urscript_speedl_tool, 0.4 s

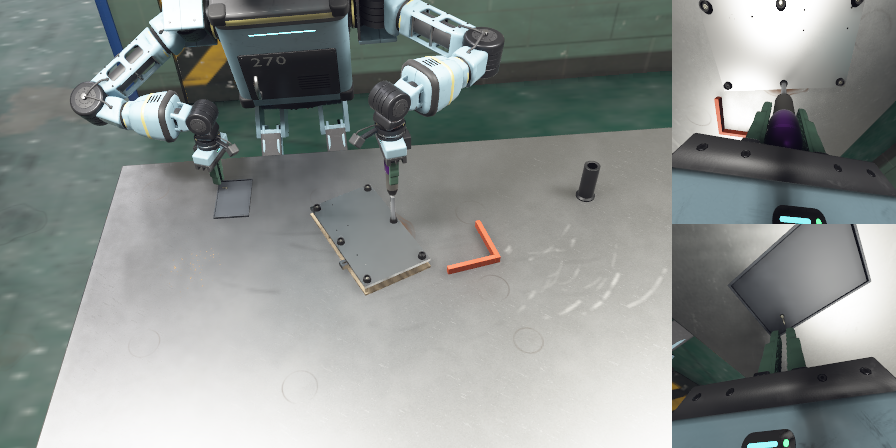R -422 1251 1445, 0 100 0, -35 0 -94, 9. L 49 1097 1246, 0 100 0, -19 0 98, 34. Base. Camera 1287, -5 71 70, 100 8 0

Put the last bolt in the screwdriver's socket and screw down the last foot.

speedl(in_tool([0.000, 0.000, 0.000, 0.00, 0.00, 0.00]), a=5) # right
rq_move(233) # right
speedl(in_tool([0.002, 0.000, 0.002, 0.00, 0.00, 0.00]), a=5) # left
rq_move(254) # left
set_base([0.000, 0.000, 0.000])
